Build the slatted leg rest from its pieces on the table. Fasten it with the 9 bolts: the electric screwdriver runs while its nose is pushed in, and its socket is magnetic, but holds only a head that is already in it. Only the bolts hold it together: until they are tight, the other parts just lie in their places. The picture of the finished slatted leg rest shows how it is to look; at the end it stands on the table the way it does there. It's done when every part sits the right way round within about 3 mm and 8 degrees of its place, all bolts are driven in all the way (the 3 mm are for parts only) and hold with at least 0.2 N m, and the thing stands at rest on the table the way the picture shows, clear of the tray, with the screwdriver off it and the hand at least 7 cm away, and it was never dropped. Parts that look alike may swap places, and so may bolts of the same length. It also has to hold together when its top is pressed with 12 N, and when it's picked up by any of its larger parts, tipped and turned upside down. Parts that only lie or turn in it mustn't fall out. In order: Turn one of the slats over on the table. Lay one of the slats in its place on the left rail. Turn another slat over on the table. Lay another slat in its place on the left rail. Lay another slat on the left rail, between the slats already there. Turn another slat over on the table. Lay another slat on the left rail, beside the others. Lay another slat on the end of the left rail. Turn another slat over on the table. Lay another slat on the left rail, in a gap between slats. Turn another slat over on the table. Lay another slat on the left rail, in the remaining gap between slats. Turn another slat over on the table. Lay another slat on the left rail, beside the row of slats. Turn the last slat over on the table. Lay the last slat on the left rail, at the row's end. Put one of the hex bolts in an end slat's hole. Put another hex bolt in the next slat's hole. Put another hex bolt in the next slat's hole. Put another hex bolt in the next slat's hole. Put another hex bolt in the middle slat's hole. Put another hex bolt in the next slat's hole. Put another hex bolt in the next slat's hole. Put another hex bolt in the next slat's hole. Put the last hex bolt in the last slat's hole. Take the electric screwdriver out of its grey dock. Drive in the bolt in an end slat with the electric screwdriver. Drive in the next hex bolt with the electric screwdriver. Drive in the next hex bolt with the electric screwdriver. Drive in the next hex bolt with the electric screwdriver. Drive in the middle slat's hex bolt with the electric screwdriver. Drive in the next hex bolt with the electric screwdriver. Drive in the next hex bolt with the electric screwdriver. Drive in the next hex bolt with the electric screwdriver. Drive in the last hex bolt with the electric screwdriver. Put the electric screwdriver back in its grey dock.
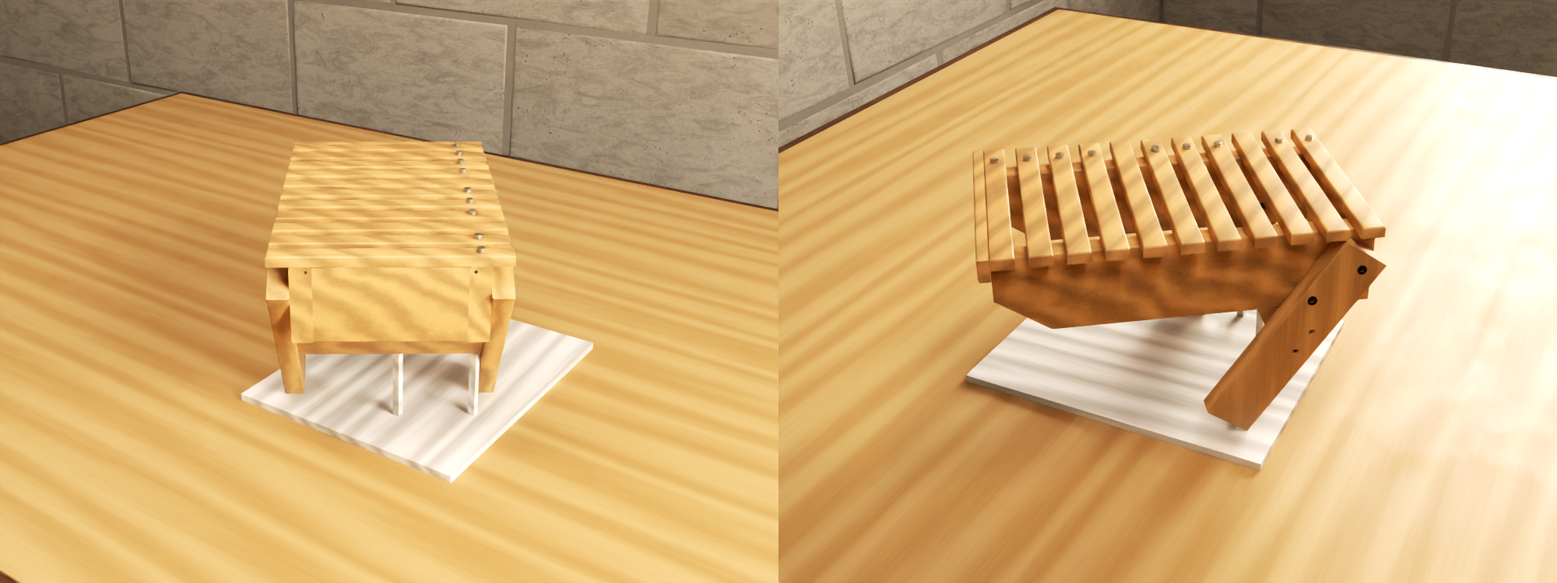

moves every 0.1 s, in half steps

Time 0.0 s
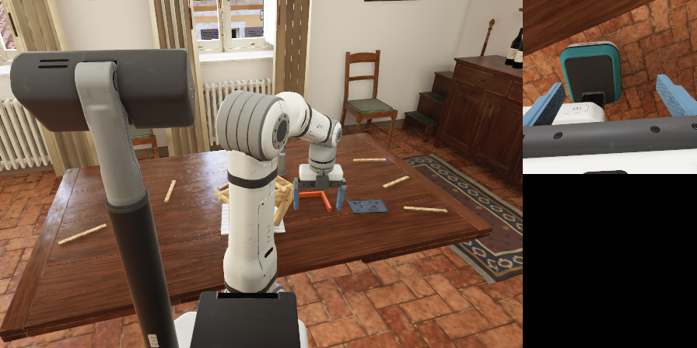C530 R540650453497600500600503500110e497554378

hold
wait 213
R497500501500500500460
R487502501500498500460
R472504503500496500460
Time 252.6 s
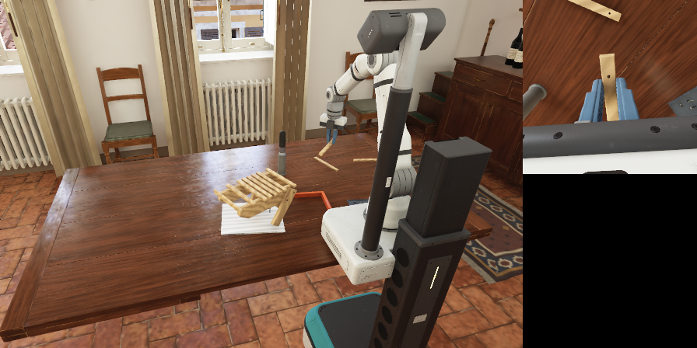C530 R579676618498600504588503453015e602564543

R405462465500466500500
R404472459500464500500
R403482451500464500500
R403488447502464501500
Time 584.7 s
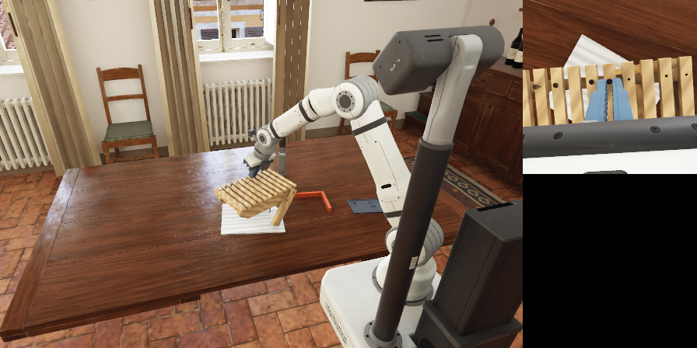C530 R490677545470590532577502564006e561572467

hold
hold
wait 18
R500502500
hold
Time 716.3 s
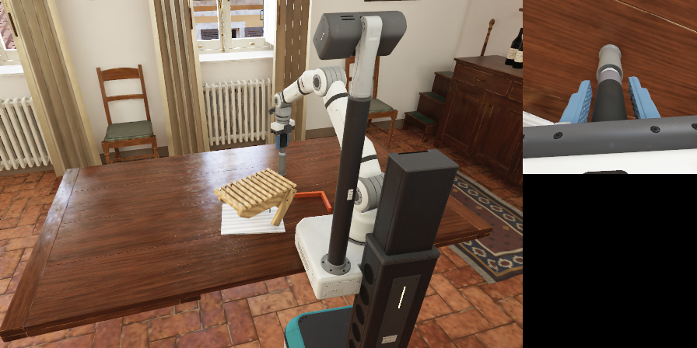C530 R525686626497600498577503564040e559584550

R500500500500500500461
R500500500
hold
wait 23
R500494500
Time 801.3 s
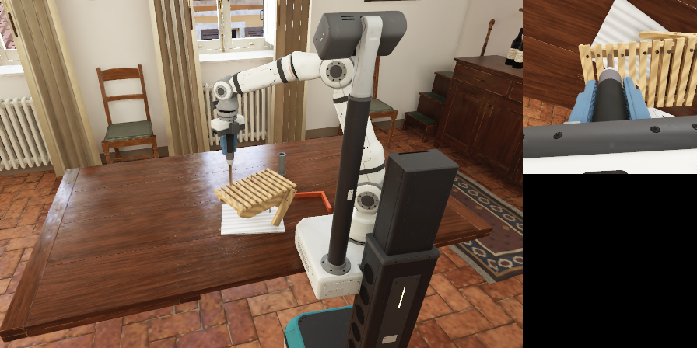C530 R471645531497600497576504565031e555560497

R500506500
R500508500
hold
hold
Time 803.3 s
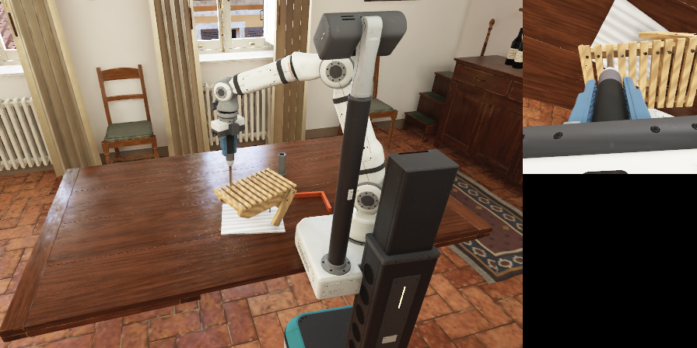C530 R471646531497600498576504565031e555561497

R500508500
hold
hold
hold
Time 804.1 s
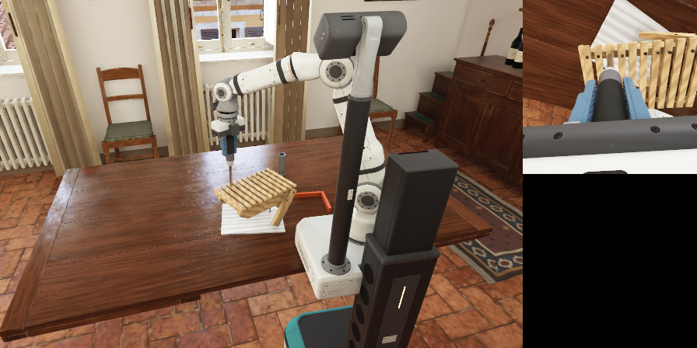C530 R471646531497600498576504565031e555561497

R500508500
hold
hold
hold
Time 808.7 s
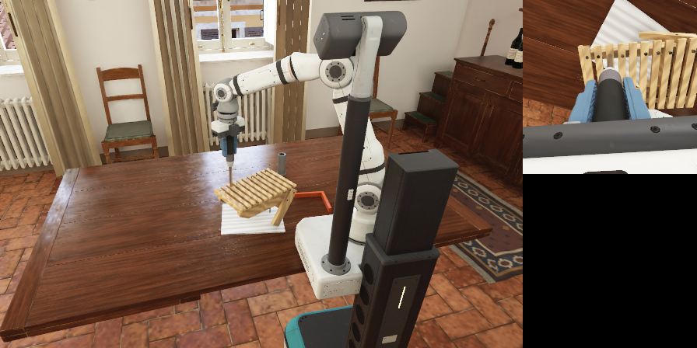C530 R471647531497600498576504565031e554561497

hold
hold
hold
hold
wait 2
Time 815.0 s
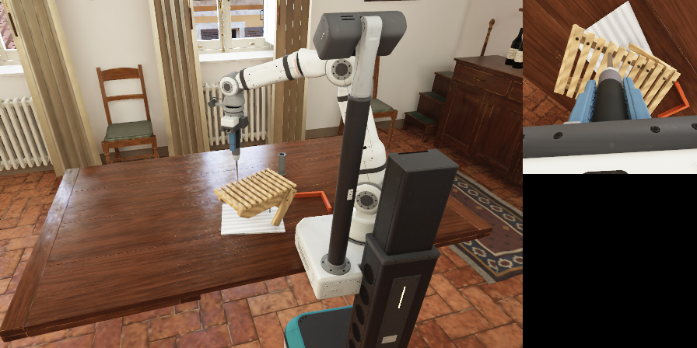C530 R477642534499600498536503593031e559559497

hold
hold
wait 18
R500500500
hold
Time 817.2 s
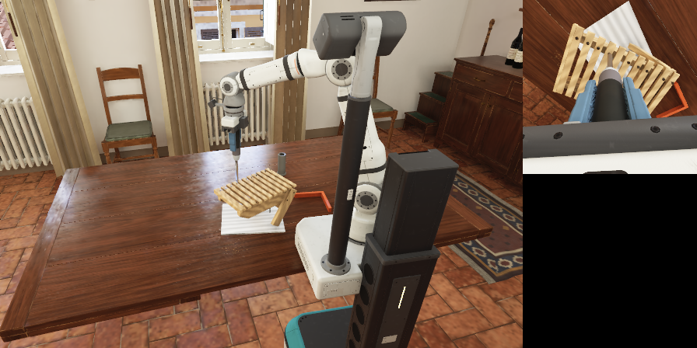C530 R477643534499600498535503594031e559559497

R498500499
hold
R501500498
R501500498
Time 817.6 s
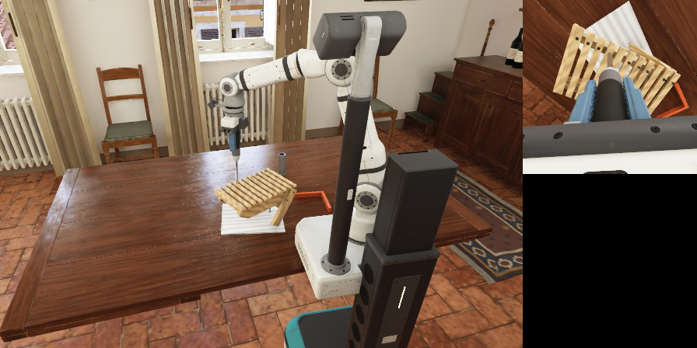C530 R477643534499600497535503594031e559559497

R500500500
hold
R500500500
hold
R500500500
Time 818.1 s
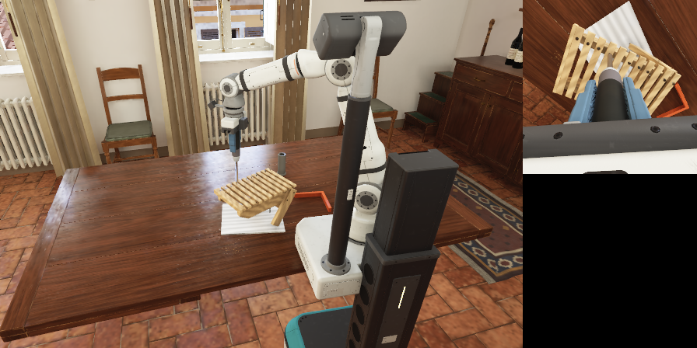C530 R476643534499600498535503594031e559559497

R498500499
hold
R501500498
R500500500
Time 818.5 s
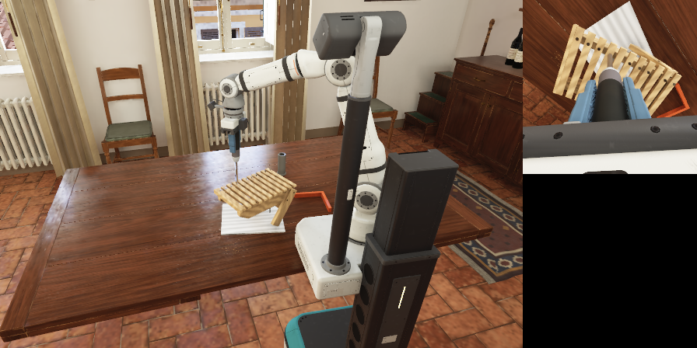C530 R476644534499600498535503594031e558559497

R500500500
R500500500
hold
R500500500
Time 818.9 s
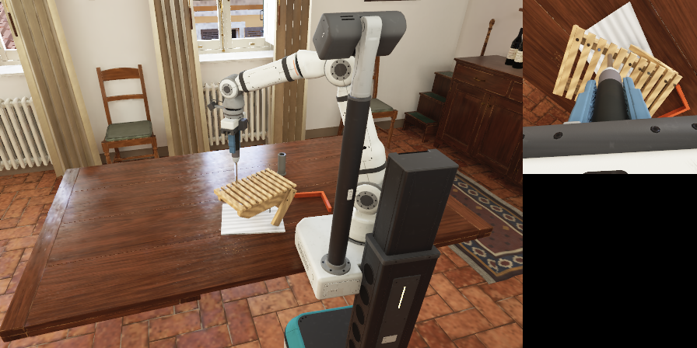C530 R476644534498600497535503594031e558559497

hold
hold
R501502498
hold
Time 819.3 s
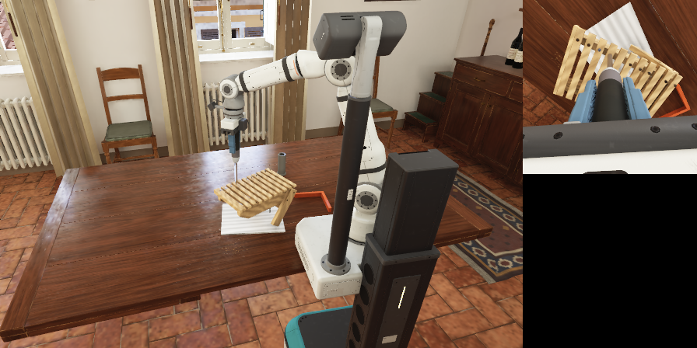C530 R476644534498600498535503594031e558559497

R500502500501500498500
hold
hold
hold
hold
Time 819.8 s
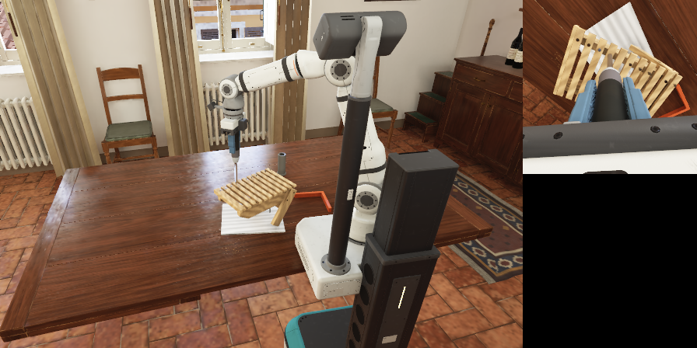C530 R476644534498600498535503594031e558559497

hold
hold
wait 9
R502504501
R502506501
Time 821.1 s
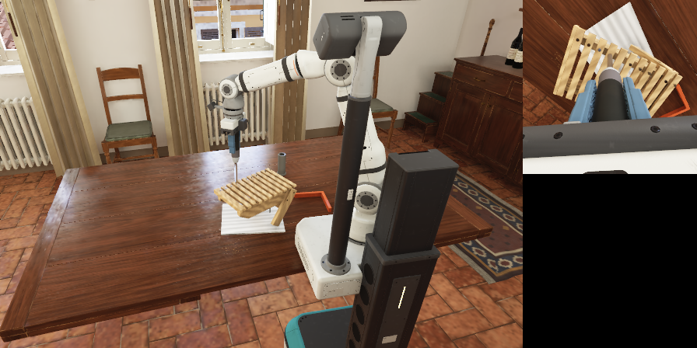C530 R476645534498600498535503594031e558559497

R502506501
R500506500
hold
R500506500
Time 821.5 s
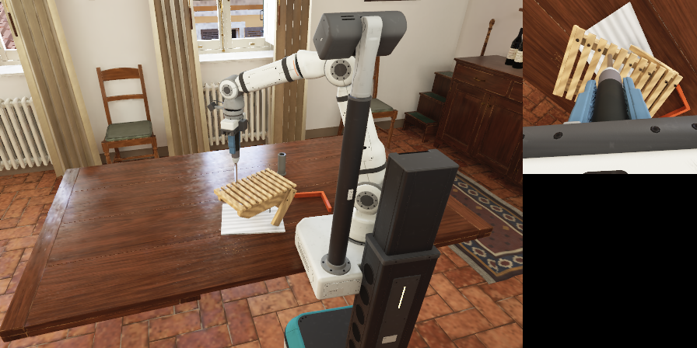C530 R476645534498600498535503594031e558559497

R502506501
R502508501
hold
hold
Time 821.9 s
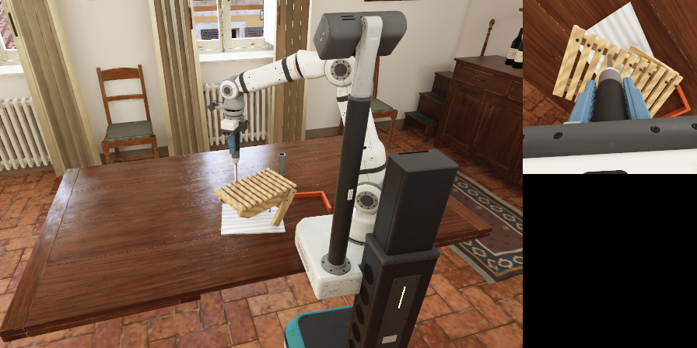C530 R476645534498600498535503594031e558559497

hold
hold
hold
R500508500
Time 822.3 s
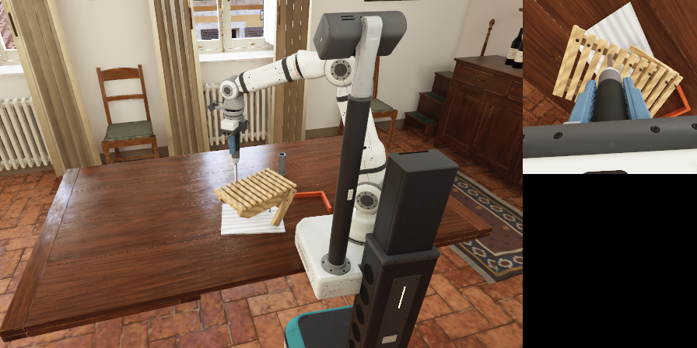C530 R476645534498600498535503594031e558559497

hold
hold
hold
R502508501
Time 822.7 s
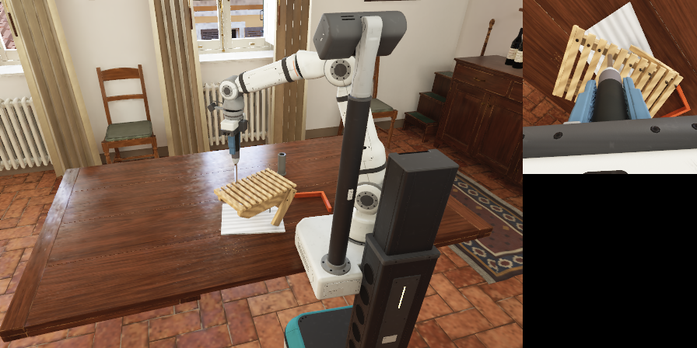C530 R476645534498600498535503594031e558559497

hold
hold
hold
hold
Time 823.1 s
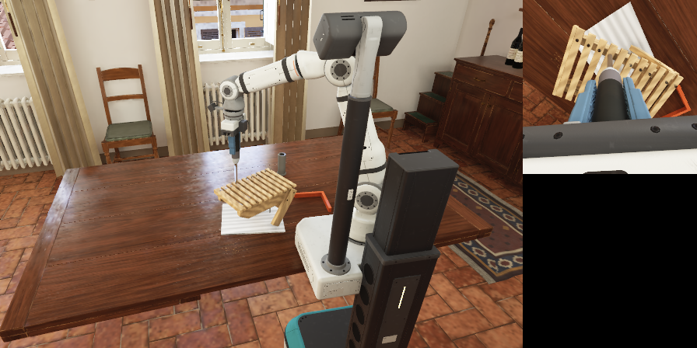C530 R476646534498600498535503594031e558559497

hold
R500508500
hold
hold
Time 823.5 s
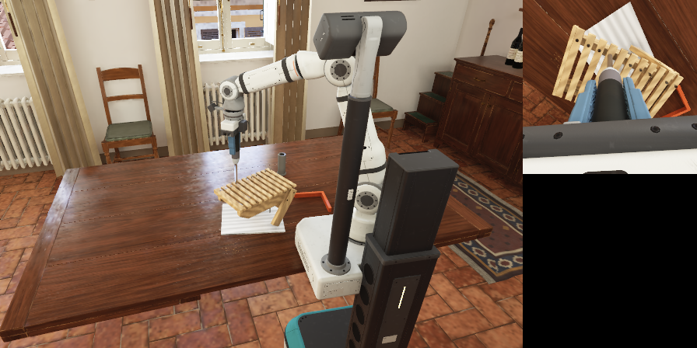C530 R476646534498600498535503594031e558559497

R502508501
hold
hold
hold
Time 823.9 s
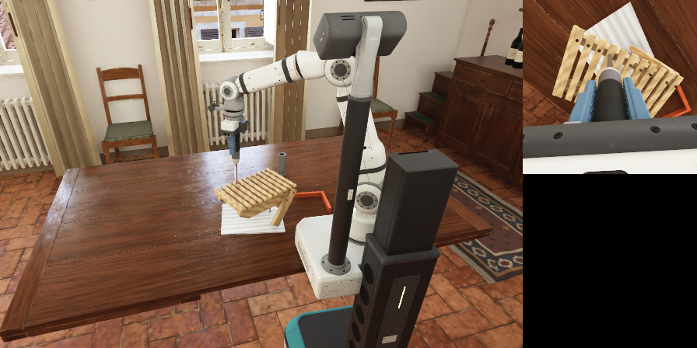C530 R476646534498600498535503594031e558559497

hold
R500508500
hold
hold
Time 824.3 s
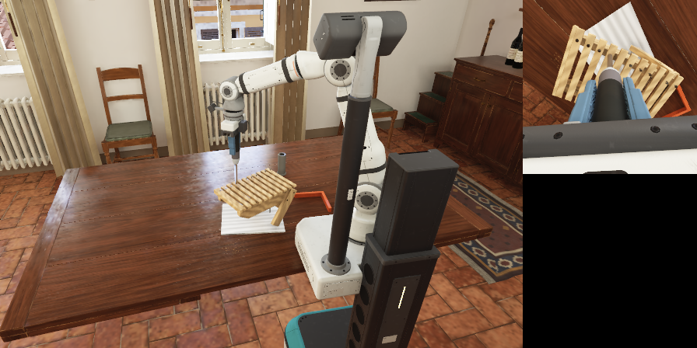C530 R476646534498600498535503594031e558559497

R502508501
hold
hold
hold
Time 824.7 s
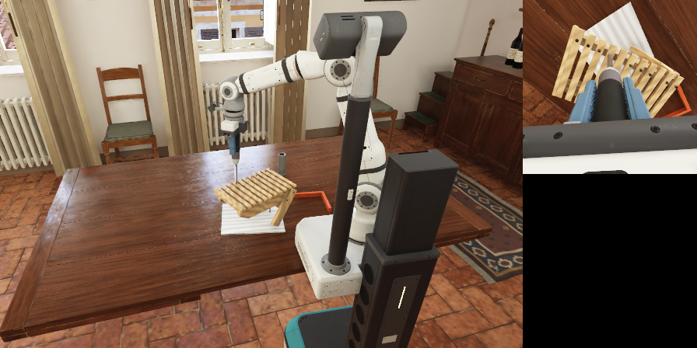C530 R476646534498600498535503594031e558559497

hold
R500508500
hold
hold
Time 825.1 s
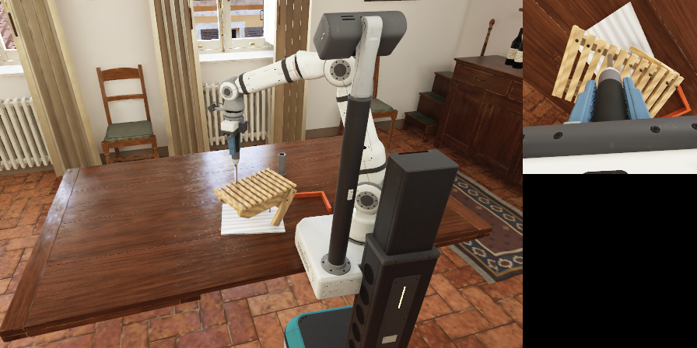C530 R476646534498600498535503594031e558560497

R502508501
hold
hold
hold
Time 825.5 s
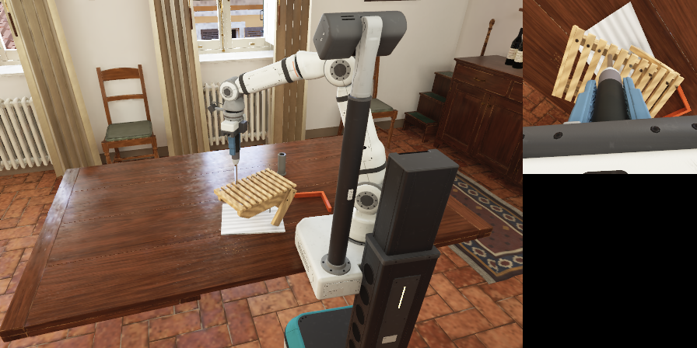C530 R476646534498600498535503594031e558559497

R500508500
hold
hold
R502508501
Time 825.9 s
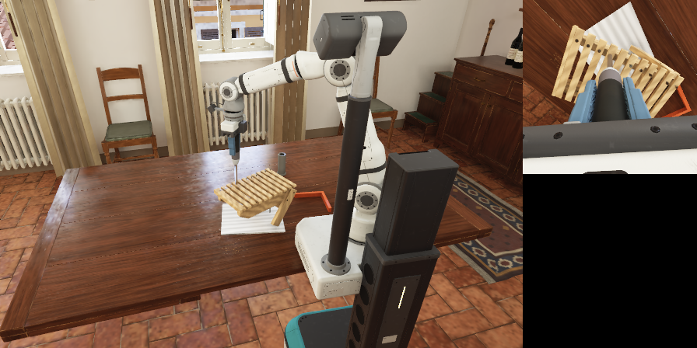C530 R476646534498600498535503594031e558560497

hold
hold
hold
hold
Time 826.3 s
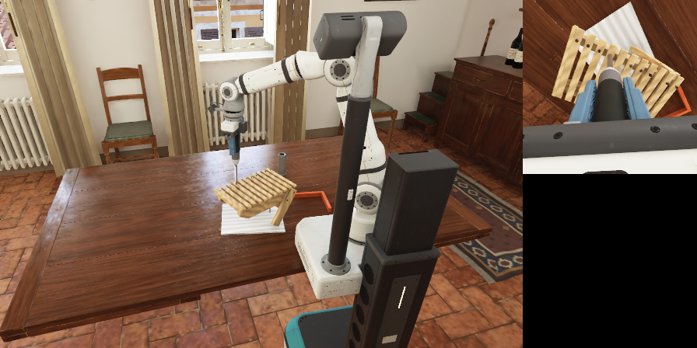C530 R476647534498600498535503594031e558560497

hold
hold
hold
hold
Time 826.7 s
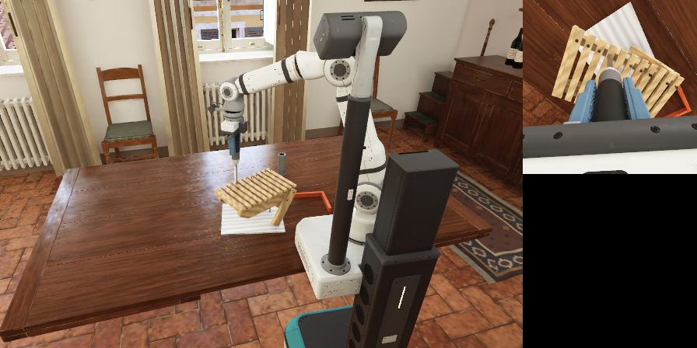C530 R476647534498600498535503594031e558560497

hold
hold
R502508501
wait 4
R500510500
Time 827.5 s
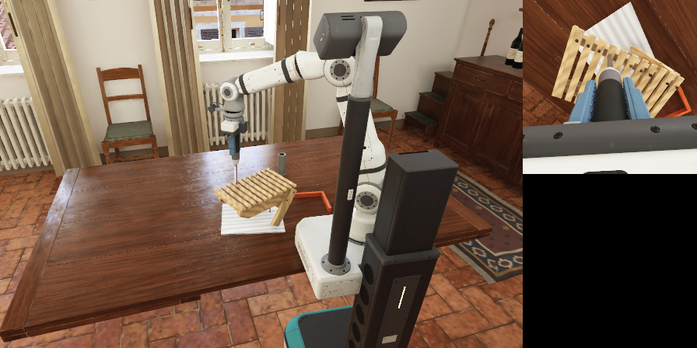C530 R476647534498600498535503594031e558560497

hold
R502508501
hold
hold
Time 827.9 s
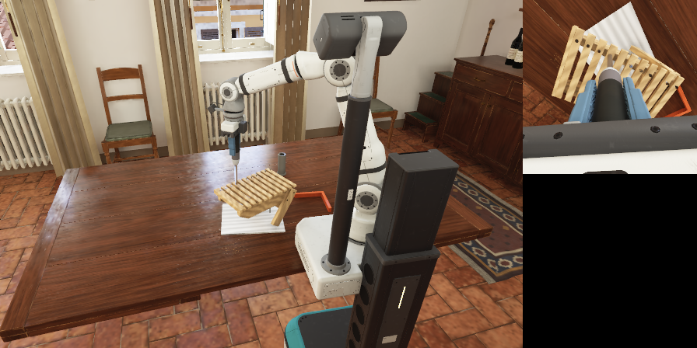C530 R476647534498600498535503594031e558560497

hold
hold
hold
hold
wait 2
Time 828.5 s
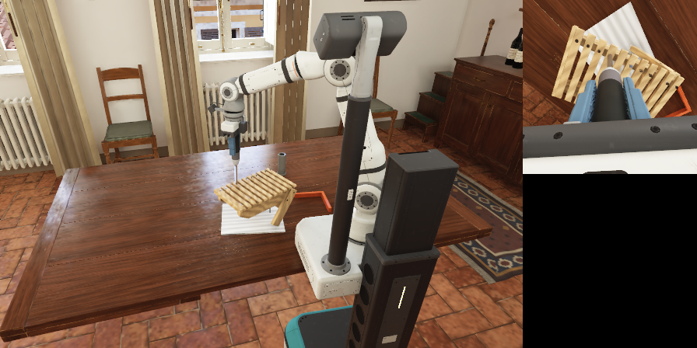C530 R476647534498600498535503594031e558560497

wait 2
R500504500
R500474500
R500444500
R502444501
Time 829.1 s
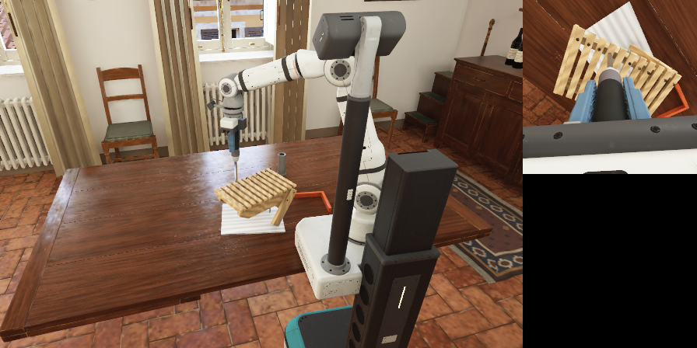C530 R476642534499600498535502594031e559559497

R503466499
R505490503
R509502508
R515510513
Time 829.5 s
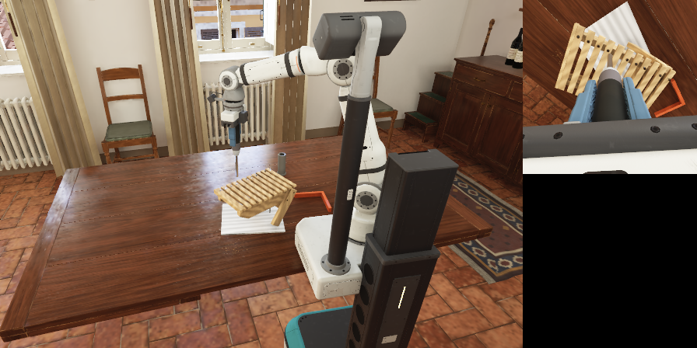C530 R477638535499600498535502594031e560559496

R520514516
R524516518
R524514518
R518510512
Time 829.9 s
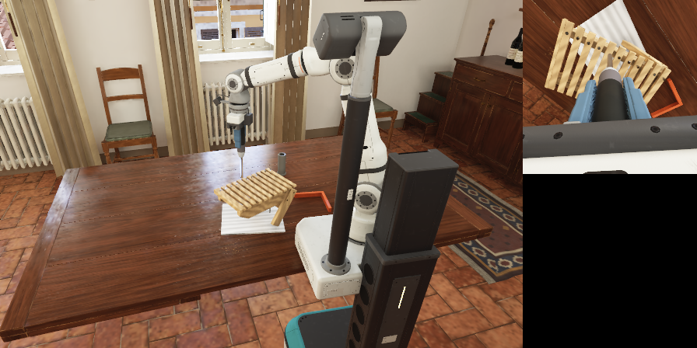C530 R482641539499600498535502594031e562558497

R512504508
R506502502
hold
R500498500
